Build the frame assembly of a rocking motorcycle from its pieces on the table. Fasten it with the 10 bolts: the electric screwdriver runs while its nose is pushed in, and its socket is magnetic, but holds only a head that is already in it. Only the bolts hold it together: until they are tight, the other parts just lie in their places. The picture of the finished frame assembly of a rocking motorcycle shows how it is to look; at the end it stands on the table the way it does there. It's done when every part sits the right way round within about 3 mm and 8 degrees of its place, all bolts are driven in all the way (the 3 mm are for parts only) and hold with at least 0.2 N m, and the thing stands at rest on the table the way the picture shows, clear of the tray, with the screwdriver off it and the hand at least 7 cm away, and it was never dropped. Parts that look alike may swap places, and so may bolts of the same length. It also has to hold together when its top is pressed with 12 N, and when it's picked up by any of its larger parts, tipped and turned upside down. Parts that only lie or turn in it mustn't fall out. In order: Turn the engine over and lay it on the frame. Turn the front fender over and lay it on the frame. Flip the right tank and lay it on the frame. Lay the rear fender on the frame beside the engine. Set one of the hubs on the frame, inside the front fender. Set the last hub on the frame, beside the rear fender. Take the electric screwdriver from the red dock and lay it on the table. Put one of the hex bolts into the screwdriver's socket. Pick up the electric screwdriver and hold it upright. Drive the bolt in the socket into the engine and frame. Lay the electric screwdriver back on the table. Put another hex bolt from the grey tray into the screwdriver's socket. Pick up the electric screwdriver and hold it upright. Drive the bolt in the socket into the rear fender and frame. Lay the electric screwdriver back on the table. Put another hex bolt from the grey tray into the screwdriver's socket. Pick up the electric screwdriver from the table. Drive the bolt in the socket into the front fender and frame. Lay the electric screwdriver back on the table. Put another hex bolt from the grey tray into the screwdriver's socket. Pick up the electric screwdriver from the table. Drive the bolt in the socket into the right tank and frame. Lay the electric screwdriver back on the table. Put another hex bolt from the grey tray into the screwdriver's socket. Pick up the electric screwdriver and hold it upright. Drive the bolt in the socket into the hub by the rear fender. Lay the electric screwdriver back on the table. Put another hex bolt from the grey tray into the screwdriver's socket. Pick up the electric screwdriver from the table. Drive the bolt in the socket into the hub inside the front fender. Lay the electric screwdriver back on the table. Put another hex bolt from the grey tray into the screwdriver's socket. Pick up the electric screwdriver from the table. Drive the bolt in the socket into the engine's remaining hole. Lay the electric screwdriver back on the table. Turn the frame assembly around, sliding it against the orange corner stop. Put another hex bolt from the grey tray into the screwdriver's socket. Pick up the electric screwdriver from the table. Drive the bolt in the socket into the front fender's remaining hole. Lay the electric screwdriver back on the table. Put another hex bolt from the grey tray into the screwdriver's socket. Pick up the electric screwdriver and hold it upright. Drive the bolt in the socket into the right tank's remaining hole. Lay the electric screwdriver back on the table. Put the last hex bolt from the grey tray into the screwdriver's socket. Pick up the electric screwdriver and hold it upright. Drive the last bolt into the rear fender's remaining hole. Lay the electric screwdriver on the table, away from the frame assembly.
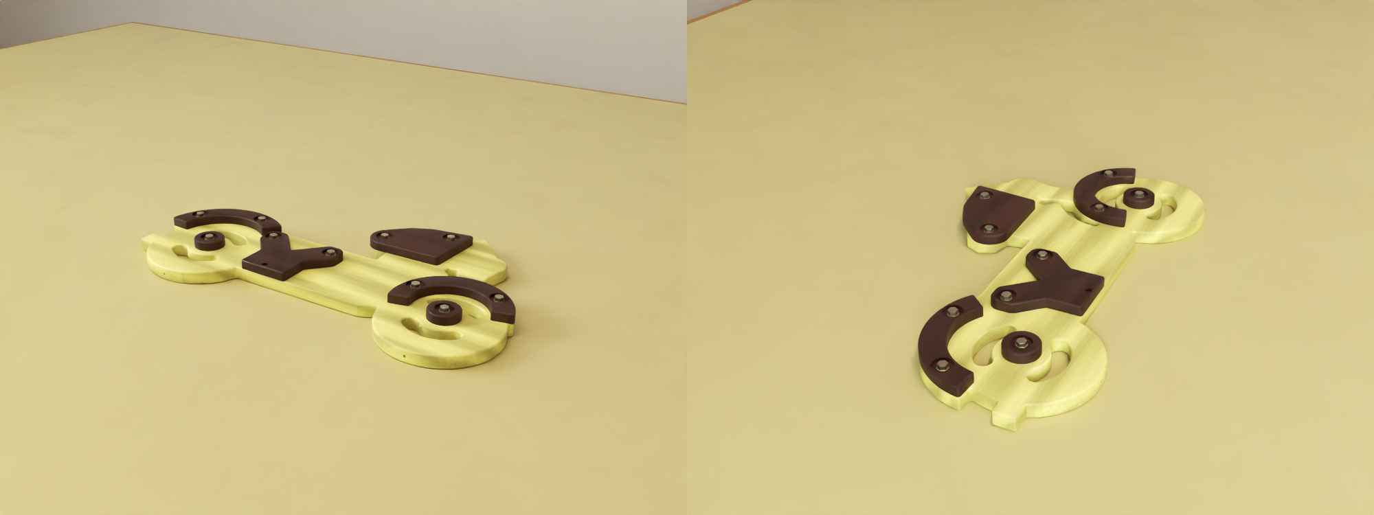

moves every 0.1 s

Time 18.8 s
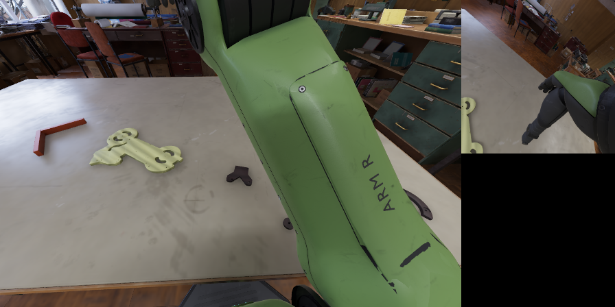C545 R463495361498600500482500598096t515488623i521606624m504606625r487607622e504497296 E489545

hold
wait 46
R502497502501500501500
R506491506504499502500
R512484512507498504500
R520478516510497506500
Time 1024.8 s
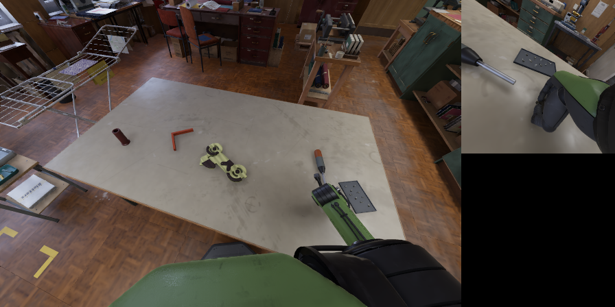C554 R611672308501599516599500489002t518535606i518560607m506543574r490540566e600613232 E495554

Rt501505498i501494498
Rm500500497r500500497
Rt500503499i500497499m500500497r500500497
Rt500503499m500500497r500500497
Ri500498499m500500497r500500497
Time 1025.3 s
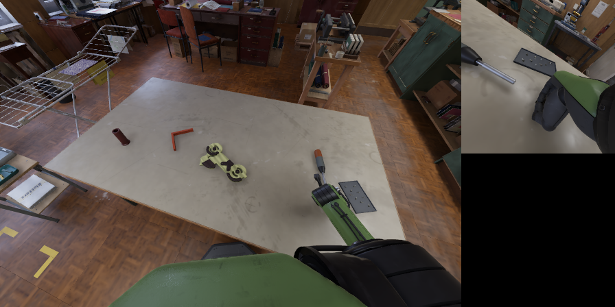C554 R611672308501599516599501489000t518540604i519555605m507543569r490540561e600613231 E495554

Rt500503499i500497499m500500497r500501497
Rm500500497
Rt500503499i500497500m500500497r500501498
Rt500504499m500500497r500501498
Rm500501498
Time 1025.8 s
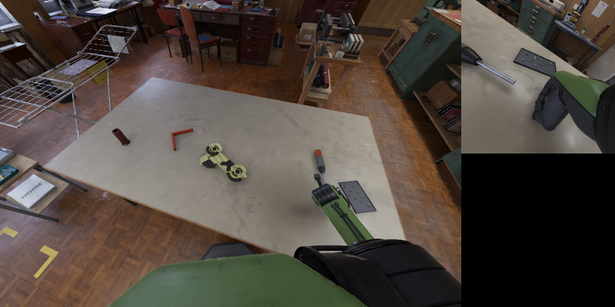C554 R611672308501599516599501489000t518540605i519554606m507543564r490541557e600613231 E495554

Ri501496499r500501499
R500501500t500501500i500498500m500501500
Rm500500502r500500501
R500499500r500500502
R500495499500500499500t500502499m500500502
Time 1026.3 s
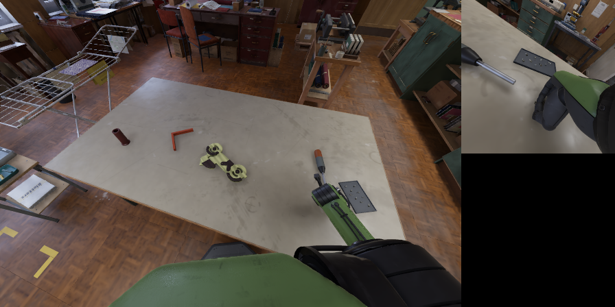C554 R611672308502599516599500489000t518540605i519553607m507544565r490542558e600612231 E495554

R500489499500500498500t500503499i500497499
R500481500500500497500m500501500
R500477501500499496500m500500499r500500499
R500477501500498496500t500504498
R499482500500498497500m500500499
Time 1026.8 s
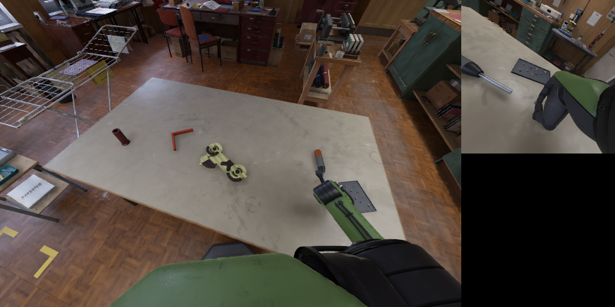C554 R611662308507598516599495491000t518541606i519553607m507544565r490542557e604609232 E495554

R500490500i501497498
hold
R500500500
hold
hold
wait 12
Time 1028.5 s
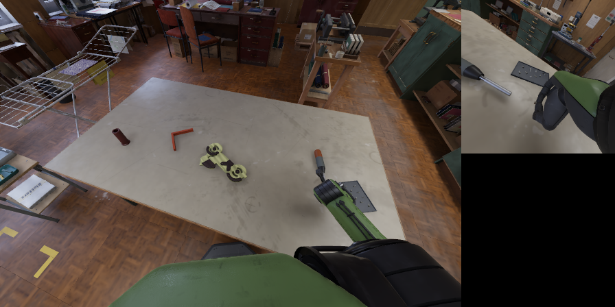C554 R611660308508598517599494491000t518541606i520553607m507545564r490542557e605608232 E495554

Rt501503499
hold
hold
hold
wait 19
Rt501503498
